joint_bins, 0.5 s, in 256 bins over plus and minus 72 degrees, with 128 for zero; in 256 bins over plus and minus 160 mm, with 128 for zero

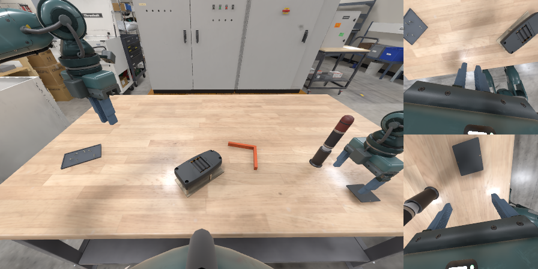R joints 100 82 -107 97 -89 83 -79, 404 -481 855, 0 1 -100, -100 -5 0, 92. L joints 116 51 -97 98 -71 101 26, 451 250 1046, 0 0 -100, -38 -93 0, 19. Torso joints 322. Base. Head 0 39. Camera 115 0 1261, 78 0 -63, 0 -100 0

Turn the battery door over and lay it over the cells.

122 131 129 113 129 123 189 213 127 128 128 129 127 127 128 44 133 128 128 128 128 128
